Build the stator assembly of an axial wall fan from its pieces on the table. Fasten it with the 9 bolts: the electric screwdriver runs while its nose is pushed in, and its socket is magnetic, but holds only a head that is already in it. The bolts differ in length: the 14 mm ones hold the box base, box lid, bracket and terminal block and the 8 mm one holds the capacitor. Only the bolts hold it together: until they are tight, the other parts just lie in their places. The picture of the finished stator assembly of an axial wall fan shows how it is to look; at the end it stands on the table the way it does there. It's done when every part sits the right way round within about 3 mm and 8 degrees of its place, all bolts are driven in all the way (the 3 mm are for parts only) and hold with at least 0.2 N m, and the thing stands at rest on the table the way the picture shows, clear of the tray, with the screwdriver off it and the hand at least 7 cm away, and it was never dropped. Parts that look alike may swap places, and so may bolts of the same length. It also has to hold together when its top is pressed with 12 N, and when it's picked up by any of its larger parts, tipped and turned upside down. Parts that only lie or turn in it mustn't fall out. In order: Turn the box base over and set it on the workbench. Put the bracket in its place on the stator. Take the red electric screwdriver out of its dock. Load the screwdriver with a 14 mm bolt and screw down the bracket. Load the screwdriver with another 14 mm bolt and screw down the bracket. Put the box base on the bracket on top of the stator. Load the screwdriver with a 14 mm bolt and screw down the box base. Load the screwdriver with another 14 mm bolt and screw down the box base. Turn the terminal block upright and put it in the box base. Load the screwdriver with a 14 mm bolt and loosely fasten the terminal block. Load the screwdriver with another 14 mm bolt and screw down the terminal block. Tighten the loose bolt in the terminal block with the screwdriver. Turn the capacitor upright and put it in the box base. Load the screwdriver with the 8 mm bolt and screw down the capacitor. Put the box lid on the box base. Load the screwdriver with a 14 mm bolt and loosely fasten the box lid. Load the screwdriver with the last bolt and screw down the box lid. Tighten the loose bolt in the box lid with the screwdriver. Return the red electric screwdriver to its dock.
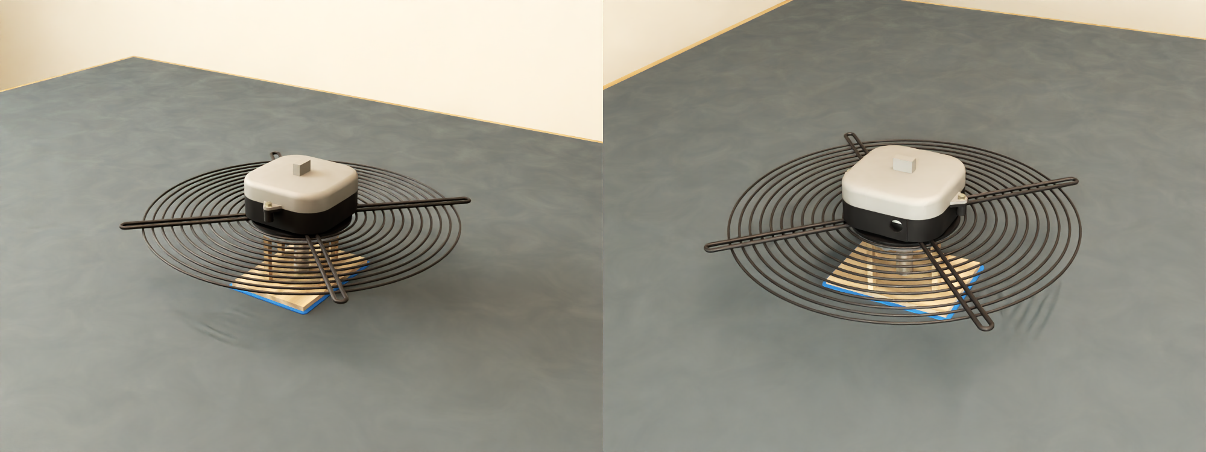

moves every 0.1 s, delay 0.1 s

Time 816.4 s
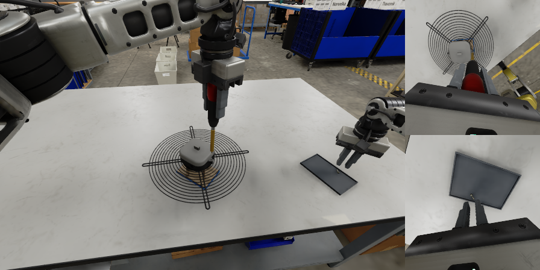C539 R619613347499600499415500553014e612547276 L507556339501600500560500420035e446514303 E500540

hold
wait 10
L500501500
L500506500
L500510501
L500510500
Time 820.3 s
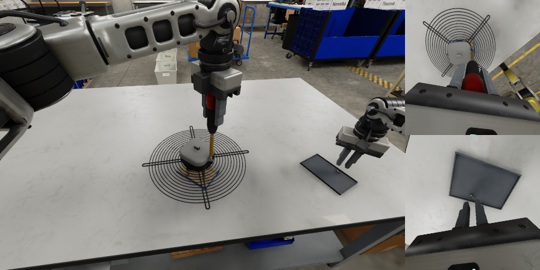C539 R619613347499600499415500553014e612547276 L507561339500600500560500420035e445517304 E500540

L501500500
L500501499
L499501499
L499501500
L500502501
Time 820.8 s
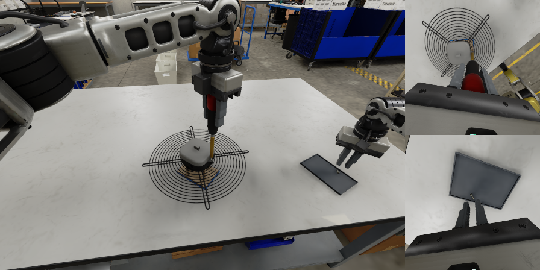C539 R619613347499600499415500553014e612547276 L507562339501600500560500420035e445517304 E500540

hold
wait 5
L500500500
L500497500
hold
L500497500
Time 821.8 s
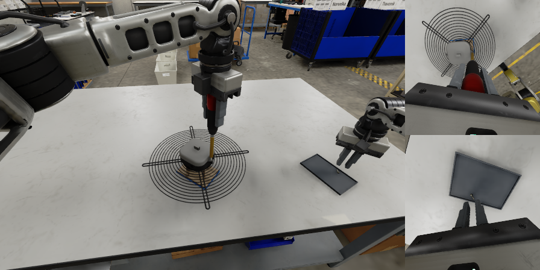C539 R619613347499600499415500553014e612547276 L507561339500600500560500420035e445517304 E500540

hold
L500499501
L500500500
L500502500
L500502500
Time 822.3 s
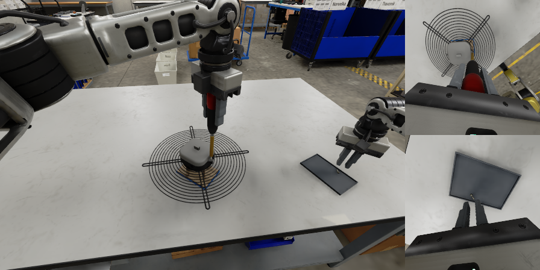C539 R619613347499600499415500553014e612547276 L507561339501600500560500420035e445517304 E500540

L500502500
hold
L500500500
hold
hold
hold
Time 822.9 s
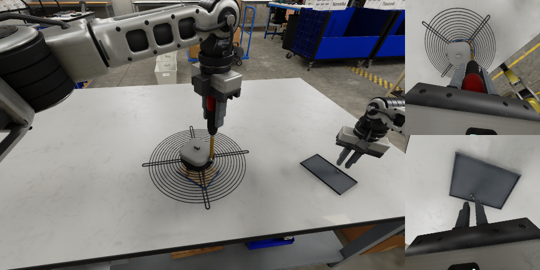C539 R619613347499600499415500553014e612547276 L507562339501600500560500420035e445517304 E500540

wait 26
L500498500
hold
L501499499
L501499499
hold
L500500499
L500501499
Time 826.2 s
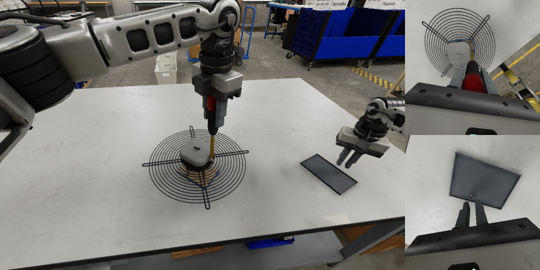C539 R619613347499600499415500553014e612547276 L507562339500600500560500420035e445517304 E500540

L500502500
hold
L500500500
hold
hold
hold
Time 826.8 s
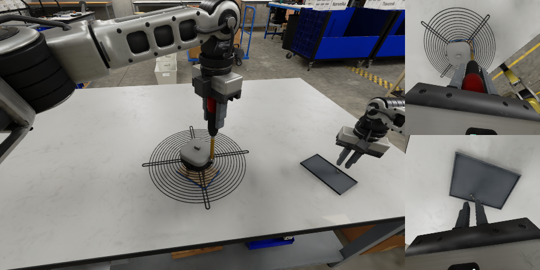C539 R619613347499600499415500553014e612547276 L507563339501600500560500420035e445518304 E500540

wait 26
L500500500
L500501500
L499501500
L499501500
hold
hold
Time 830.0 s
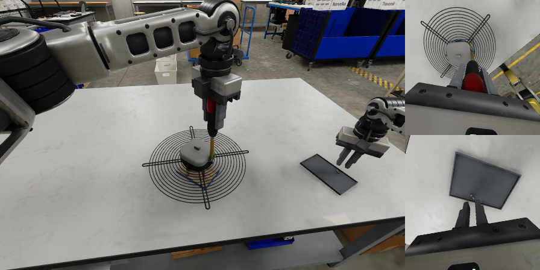C539 R619613347499600499415500553014e612547276 L507564339501600500560500420035e445518304 E500540

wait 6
L500499500
L500498500
L500497500
hold
L501499500
L501501500
hold
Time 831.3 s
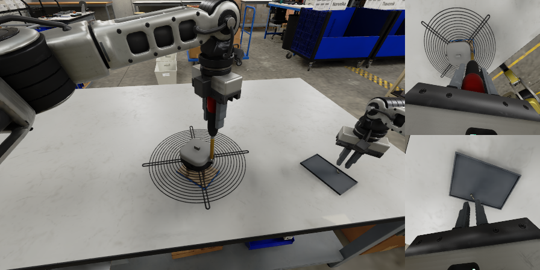C539 R619613347499600499415500553014e612547276 L507563339500600500560500420035e445518304 E500540

L500501499
hold
hold
hold
L500500500
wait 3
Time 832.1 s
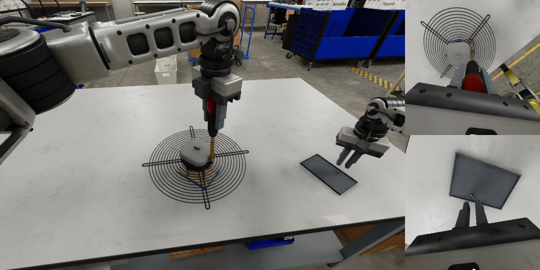C539 R619613347499600499415500553014e612547276 L507564339501600500560500420035e445518304 E500540

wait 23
L500502500
L500503500
hold
L500503500
L500504500
hold
hold
hold
hold
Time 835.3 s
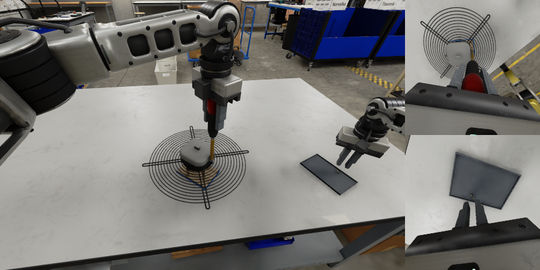C539 R619613347499600499415500553014e612547276 L507564339501600500560500420035e445518304 E500540

hold
L500504500
hold
L500503500
hold
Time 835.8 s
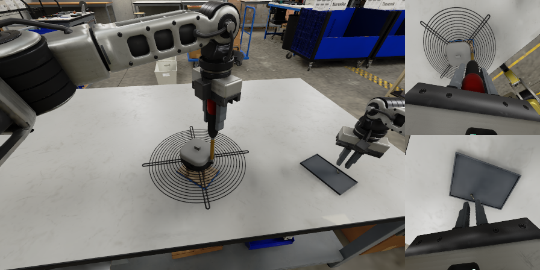C539 R619613347499600499415500553014e612547276 L508564339501600500560500420035e445518304 E500540

hold
hold
hold
hold
hold
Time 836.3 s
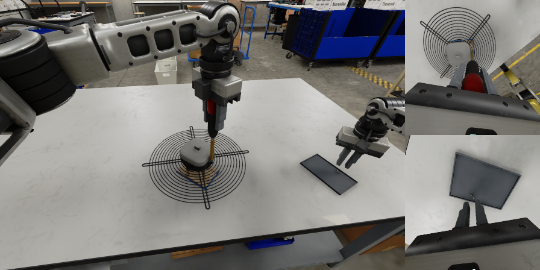C539 R619613347499600499415500553014e612547276 L508564339501600500560500420035e445518304 E500540

hold
hold
L500503500
hold
L500504500
hold
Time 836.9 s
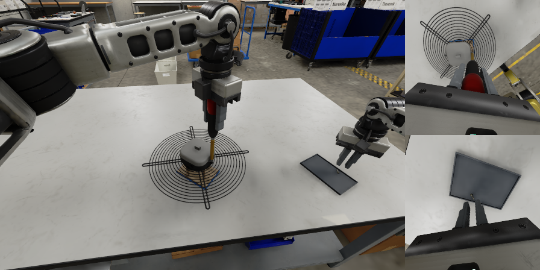C539 R619613347499600499415500553014e612547276 L508564339501600500560500420035e445518304 E500540

hold
L500504500
hold
hold
hold
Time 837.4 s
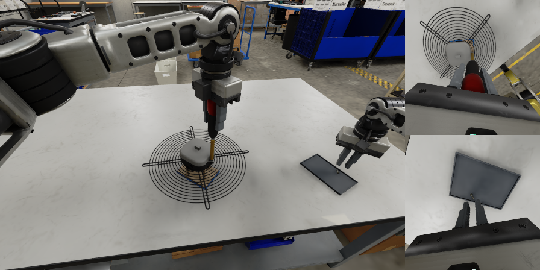C539 R619613347499600499415500553014e612547276 L508565339501600500560500420035e445519304 E500540

hold
hold
hold
hold
hold
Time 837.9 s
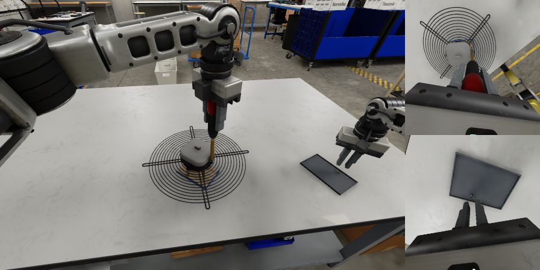C539 R619613347499600499415500553014e612547276 L508565339501600500560500420035e445519304 E500540

hold
hold
L500504500
hold
hold
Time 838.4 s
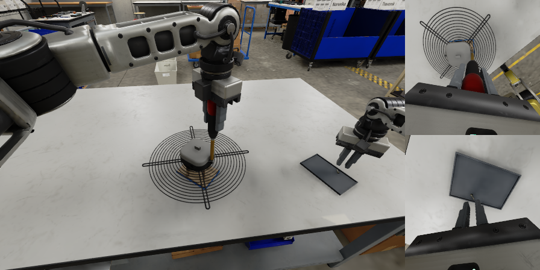C539 R619613347499600499415500553014e612547276 L508565339501600500560500420035e445519304 E500540

hold
hold
L500504500
hold
hold
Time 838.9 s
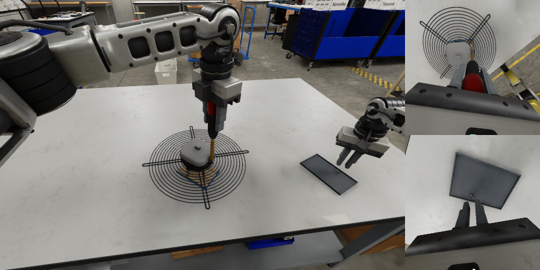C539 R619613347499600499415500553014e612547276 L508565339501600500560500420035e445519304 E500540

hold
hold
hold
hold
L500502500
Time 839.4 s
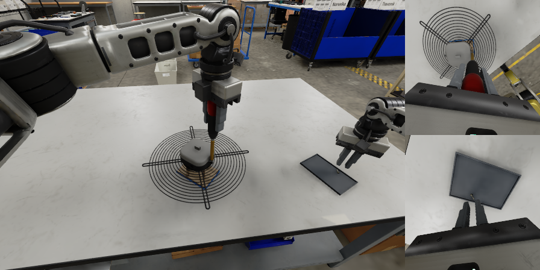C539 R619613347499600499415500553014e612547276 L508565339501600500560500420035e445519304 E500540

L500499500
L500497500
L500498500
hold
hold
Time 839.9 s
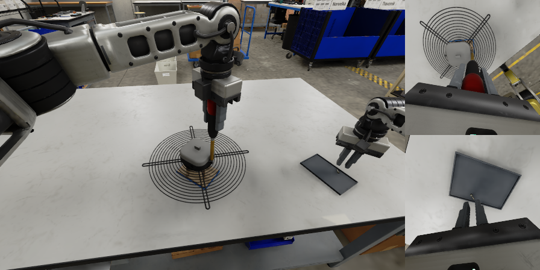C539 R619613347499600499415500553014e612547276 L507565339501600500560500420035e445519304 E500540

hold
hold
hold
hold
hold
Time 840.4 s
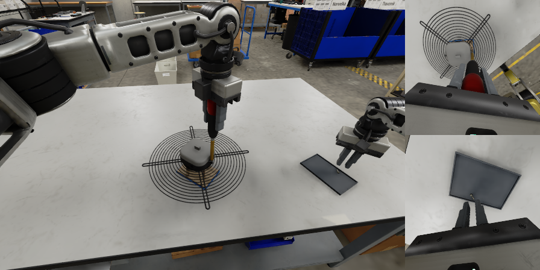C539 R619613347499600499415500553014e612547276 L508565339501600500560500420035e445519304 E500540

hold
hold
hold
hold
hold
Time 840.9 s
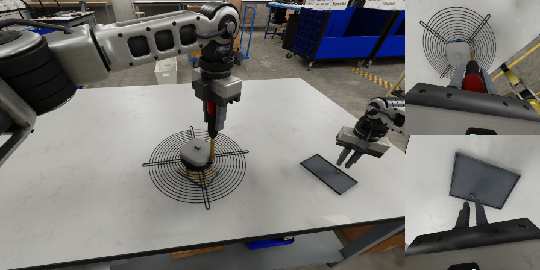C539 R619613347499600499415500553014e612547276 L508565339501600500560500420035e445519304 E500540

hold
hold
hold
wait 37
R500501499
R496508493500501499500 L500496499500496500500
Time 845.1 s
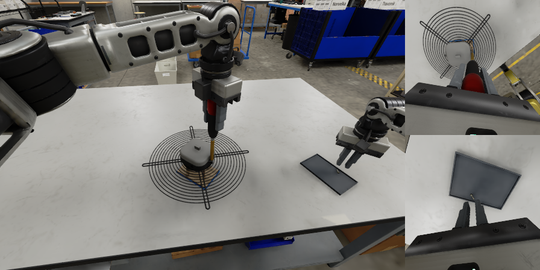C539 R619613347499600499415500553014e612547276 L508565339501600500560500420035e445519304 E500540

R492517486500502499500 L500494500500492500500
R494518488 L500493500500493500500
R498514496 L500494500
R500508500 L500490500
R500503500500500501486 L500484500
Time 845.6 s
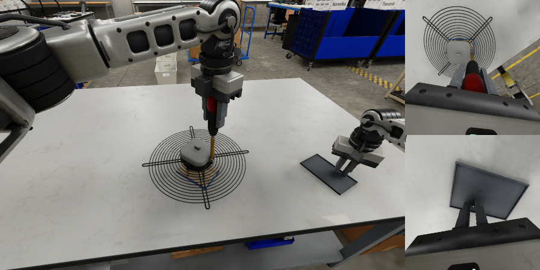C539 R617620343500600499416501555014e614549273 L508562339501600500567500426035e445517304 E500540

L500487500
R500500500500500500500 L500494500
L500498500
hold
hold
